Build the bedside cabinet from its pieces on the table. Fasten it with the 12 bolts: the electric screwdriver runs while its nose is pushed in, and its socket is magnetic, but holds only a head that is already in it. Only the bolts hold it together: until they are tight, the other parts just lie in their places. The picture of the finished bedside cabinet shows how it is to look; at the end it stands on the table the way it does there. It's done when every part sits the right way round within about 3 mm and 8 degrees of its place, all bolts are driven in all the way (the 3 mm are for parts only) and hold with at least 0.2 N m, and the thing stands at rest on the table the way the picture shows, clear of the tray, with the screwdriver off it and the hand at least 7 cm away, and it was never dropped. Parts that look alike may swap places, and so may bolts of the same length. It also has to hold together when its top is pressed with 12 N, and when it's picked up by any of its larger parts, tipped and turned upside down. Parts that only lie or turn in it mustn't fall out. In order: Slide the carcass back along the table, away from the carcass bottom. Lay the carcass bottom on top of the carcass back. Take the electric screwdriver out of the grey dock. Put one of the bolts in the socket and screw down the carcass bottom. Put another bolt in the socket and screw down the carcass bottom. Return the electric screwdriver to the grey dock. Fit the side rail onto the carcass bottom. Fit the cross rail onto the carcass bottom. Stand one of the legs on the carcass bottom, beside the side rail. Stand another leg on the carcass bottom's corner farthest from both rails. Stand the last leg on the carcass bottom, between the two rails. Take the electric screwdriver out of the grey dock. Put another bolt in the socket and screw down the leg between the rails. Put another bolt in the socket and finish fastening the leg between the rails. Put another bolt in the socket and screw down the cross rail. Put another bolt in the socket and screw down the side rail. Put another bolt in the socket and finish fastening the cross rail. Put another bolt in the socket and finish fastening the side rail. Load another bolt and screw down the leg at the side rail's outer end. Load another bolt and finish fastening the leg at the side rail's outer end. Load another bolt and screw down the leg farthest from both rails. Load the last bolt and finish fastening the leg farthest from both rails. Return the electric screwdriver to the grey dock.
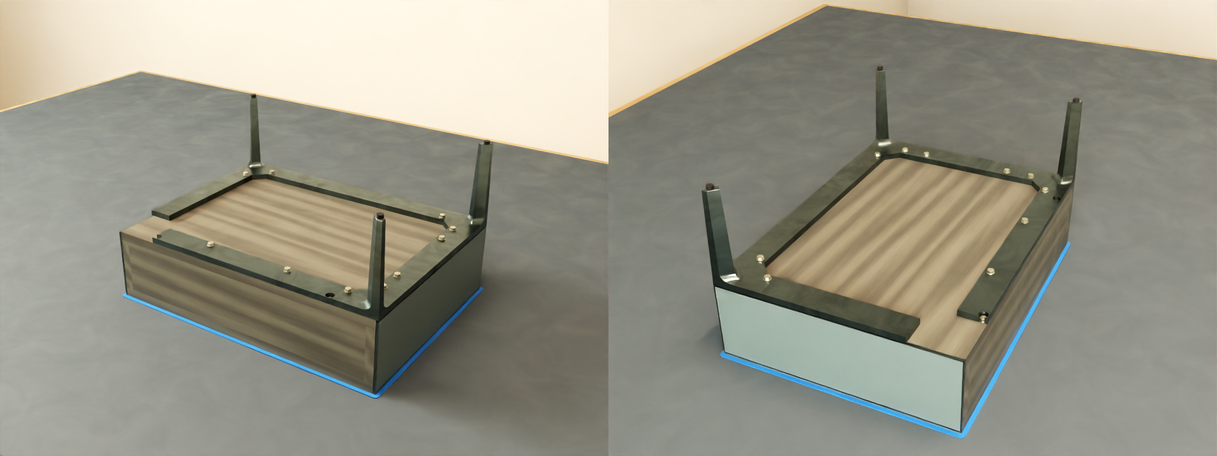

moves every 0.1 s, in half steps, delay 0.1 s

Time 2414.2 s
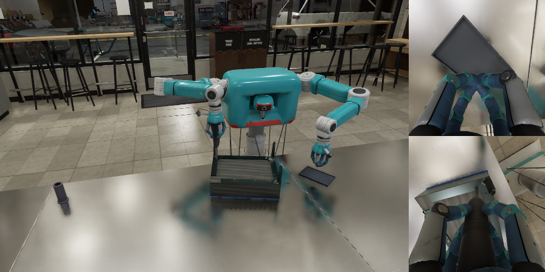C527 R509644538503600499592498539025t500481622i518500622m500520622r481500622e446591575 L634680525501600501430501429003t500509619i505500620m500493620r495500620e689612569

Ri466498476m501465475r535498474 L477496492503478508500
Ri466498476m501465475r535498474 L464498488505462512500
Ri466498476m501465475r535498474 L454500485508450515500
Ri466498476m501465475r535498474 L447504484509444518500
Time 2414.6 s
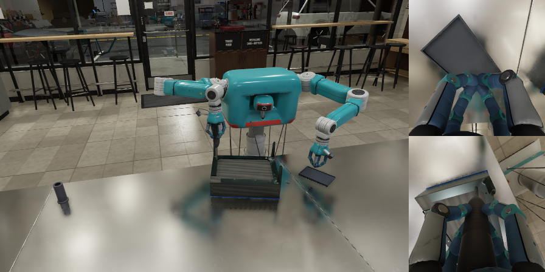C527 R509644538503600499592498539025t500481622i518500622m500520622r481500622e446591575 L628680523493600504447500415003t500509619i505500620m500493620r495500620e685615567

Ri466498476m501465475r535498474 L446504483510440519500
Ri466498476m501465475r535498474 L446502483513440518500
Ri466498476m501465475r535498474 L441500483515440519500
Ri466498476m501465475r535498474 L440500485518442518500
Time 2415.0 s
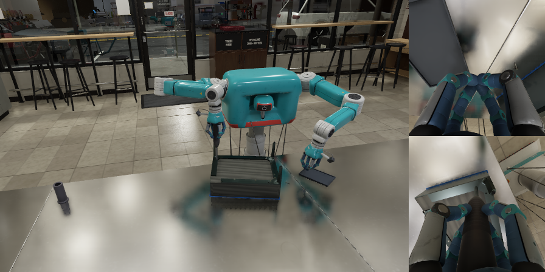C527 R509644538503600499592498539025t500481622i518500622m500520622r481500622e446591575 L617681520479598506484502401003t500509619i505500620m500493620r495500620e681619565

Ri466498476m501465475r535498474 L443500484522442518500
Ri466498476m501465475r535498474 L444502482522442518500
Ri466498476m501465475r535498474 L446502483523446516500
Ri466498476m501465475r535498474 L447500486521450516500
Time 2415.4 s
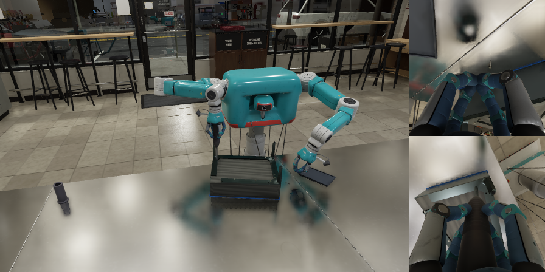C527 R509644538503600499592498539025t500481622i518500622m500520622r481500622e446591575 L602682515461592508531521407003t500509619i505500620m500493620r495500620e672625563

Ri466498476m501465475r535498474 L456498489518460514500
Ri466498476m501465475r535498474 L472498492511474508500
Ri466498476m501465475r535498474 L487500495506486505500
Ri466498476m501465475r535499474 L494498499
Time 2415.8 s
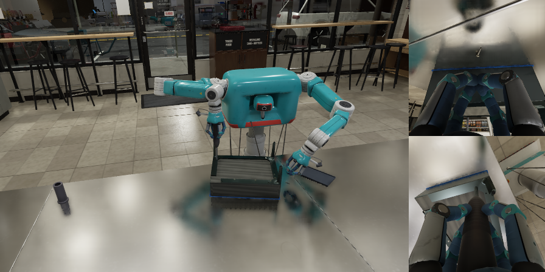C527 R509644538503600499592498539025t500481622i518500622m500520622r481500622e446591575 L594682513451587507551535421003t500509619i505500620m500493620r495500620e669627563

Ri466498476m501465475r535499474 L497496501500498500500
Ri466498476m501465475r535499474 L500496500
Ri466498476m501465475r535499474
Ri466498476m501465475r535499474 L500498500
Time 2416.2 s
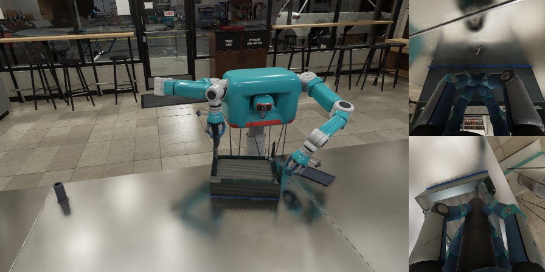C527 R509644538503600499592498539025t500481622i518500622m500520622r481500622e446591575 L594682513450587506552535423003t500509619i505500620m500493620r495500620e669627563

Ri466498476m501465475r535499474
Ri466498476m501465475r535499474
Ri466498476m501465475r535499474
Ri466498476m501465475r535499474
Ri466499476m501465475r535499474
Ri466499476m501465475r535499474
Ri466499476m501465475r535499474
Ri466499476m501465475r535499474
Ri466499476m501465475r535499474
Ri466499476m501465475r535499474
Ri466499476m501465475r535499474
Ri466499476m501465475r535499474
Ri466499476m501465475r535499474
Ri466499476m501465475r535499474
Ri466499476m501465475r535499474
Ri466499476m501465475r535499474
Ri466499476m501465475r535499474
Ri466499476m501465475r535499474
Ri466499476m501465475r535499474
Ri466499476m501465475r535499474
Ri466499476m501465475r535499474
Ri466499476m501465475r535499474
Ri466499476m501465475r535499474
Ri466499476m501465475r535499474
Ri466499476m501465475r535499474
Ri466499476m501465475r535499474
Ri466499476m501465475r535499474
Ri466499476m501465475r535499474
Ri466499476m501465475r535499474
Ri466499476m501465475r535499474
Ri466499476m501465475r535499474
Ri466499476m501465475r535499474
Ri466499476m501465475r535499474
Ri466499476m501465475r535499474
Ri466499476m501465475r535499474
Ri466499476m501465475r535499474
Ri466499476m501465475r535499474
Ri466499476m501465475r535499474
Ri466499476m501465475r535499474
Ri466499476m501465475r535499474
Ri466499476m501465475r535499474
Ri466499476m501465475r535499474
Ri466499476m501465475r535499474
Ri466499476m501465475r535499474
Ri466499476m501465475r535499474
Ri466499476m501465475r535499474
Ri466499476m501465475r535499474
Ri466499476m501465475r535499474
Ri466499476m501465475r535499474
Ri466499476m501465475r535499474
Ri466499476m501465475r535499474
Ri466499476m501465475r535499474
Ri466499476m501465475r535499474
Ri466499476m501465475r535499474 L499498502
Ri466499476m501465475r535499474 L497504501
Ri466499476m501465475r535499474 L493514501
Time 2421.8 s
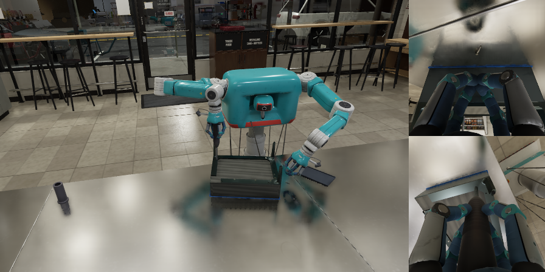C527 R509644538503600499592498539025t500481622i518500622m500520622r481500622e446591575 L594682513451587506552535422003t500509619i505500620m500493620r495500620e669627563

Ri466499476m501465475r535499474 L485526503
Ri466499476m501465475r535499474 L482532504
Ri466499476m501465475r535499474 L483530502
Ri466499476m501465475r535499474 L486524502
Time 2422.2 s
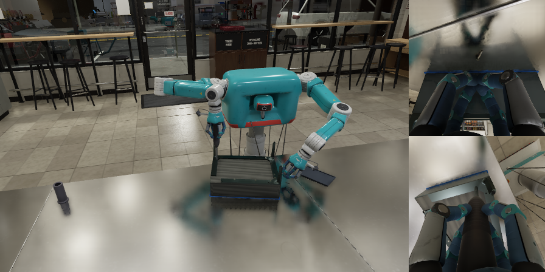C527 R509644538503600499592498539025t500481622i518500622m500520622r481500622e446591575 L591688513451587506552536422003t500509619i505500620m500493620r495500620e666630563

Ri466499476m501465475r535499474 L489516503
Ri466499476m501465475r535499474 L495510502
Ri466499476m501465475r535499474
Ri466499476m501465475r535499474 L497498501
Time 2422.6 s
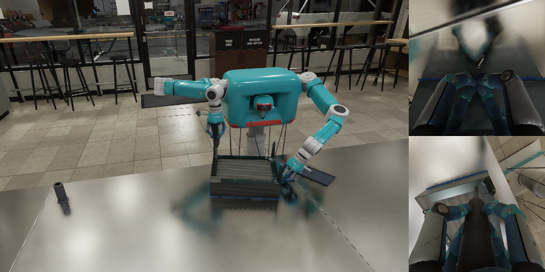C527 R509644538503600499592498539025t500481622i518500622m500520622r481500622e446591575 L589692514451587506552535422003t500509619i505500620m500493620r495500620e663632563

Ri466499476m501465475r535499474
Ri466499476m501465475r535499474
Ri466499476m501465475r535499474
Ri466499476m501465475r535499474
Ri466499476m501465475r535499474
Ri466499476m501465475r535499474
Ri466499476m501465475r535499474 L496498500
Ri466499476m501465475r535499474 L492502498
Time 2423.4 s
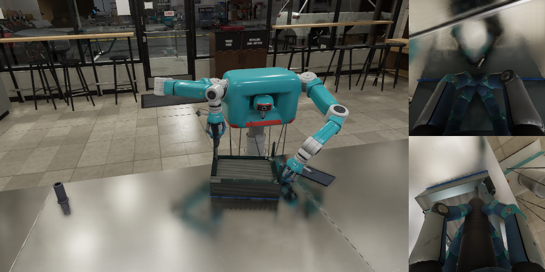C527 R509644538503600499592498539025t500481622i518500622m500520622r481500622e446591575 L589692514451587506552535422003t500509619i505500620m500493620r495500620e663632563

Ri466499476m501465475r535499474 L492502498
Ri466499476m501465475r535499474 L496500500
Ri466499476m501465475r535499474 L498500499
Ri466499476m501465475r535499474 L498502499
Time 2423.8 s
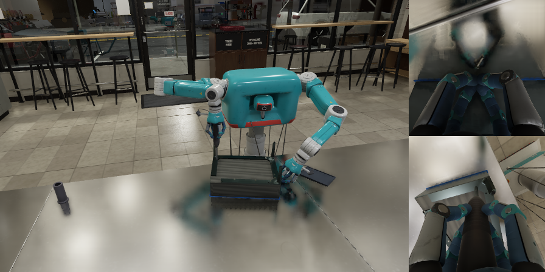C527 R509644538503600499592498539025t500481622i518500622m500520622r481500622e446591575 L588693513451587506552535422003t500509619i505500620m500493620r495500620e662633563

Ri466499476m501465475r535499474 L500502500
Ri466499476m501465475r535499474 L499502502
Ri466499476m501465475r535499474 L499502502
Ri466499476m501465475r535499474 L497502501
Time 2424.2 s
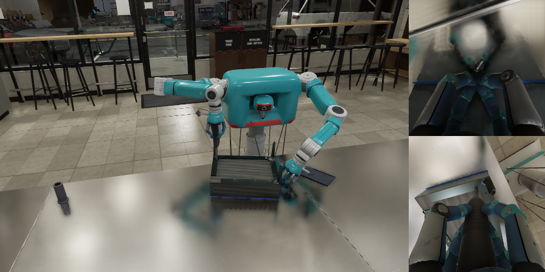C527 R509644538503600499592498539025t500481622i518500622m500520622r481500622e446591575 L588694513451587506552535422003t500509619i505500620m500493620r495500620e661633563

Ri466499476m501465475r535499474 L500502500
Ri466499476m501465475r535499474 L500502500
Ri466499476m501465475r535499474
Ri466499476m501465475r535499474 L500498500
Ri466499476m501465475r535499474
Ri466499476m501465475r535499474
Ri466499476m501465475r535499474
Ri466499476m501465475r535499474
Ri466499476m501465475r535499474
Ri466499476m501465475r535499474
Ri466499476m501465475r535499474
Ri466499476m501465475r535499474
Ri466499476m501465475r535499474
Ri466499476m501465475r535499474
Ri466499476m501465475r535499474
Ri466499476m501465475r535499474
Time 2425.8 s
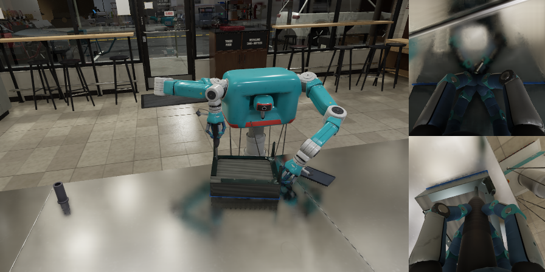C527 R509644538503600499592498539025t500481622i518500622m500520622r481500622e446591575 L588695513451587506552535422002t500509619i505500620m500493620r495500620e661634563

Ri466499476m501465475r535499474
Ri466499476m501465475r535499474
Ri466499476m501465475r535499474
Ri466499476m501465475r535499474 L500498500
Ri466499476m501465475r535499474 L503498499
Ri466499476m501465475r535499474 L504498500
Ri466499476m501465475r535499474 L507498499
Ri466499476m501465475r535499474 L508498497
Ri466499476m501465475r535499474 L510498498
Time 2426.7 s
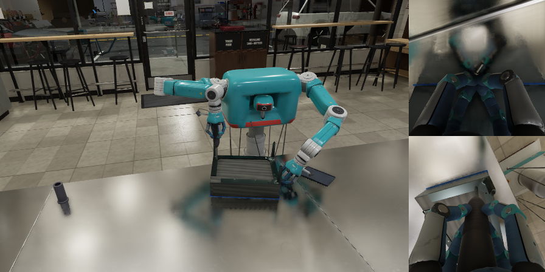C527 R509644538503600499592498539025t500481622i518500622m500520622r481500622e446591575 L589695513451587506552535422002t500509619i505500620m500493620r495500620e662634563

Ri466499476m501465475r535499474 L512498499
Ri466499476m501465475r535499474 L516498499
Ri466499476m501465475r535499474 L516498499
Ri466499476m501465475r535499474 L516498499
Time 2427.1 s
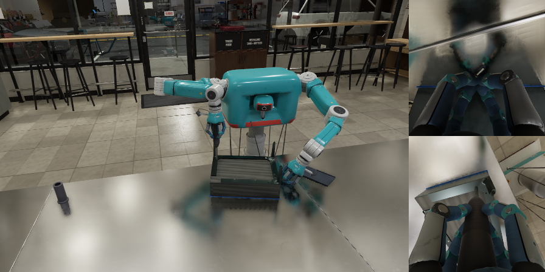C527 R509644538503600499592498539025t500481622i518500622m500520622r481500622e446591575 L592695513451587506552535422002t500508619i505500620m500493620r495500620e665634564

Ri466499476m501465475r535499474 L519496499
Ri466499476m501465475r535499474 L520496497
Ri466499476m501465475r535499474 L518496496
Ri466499476m501465475r535499474 L520498497
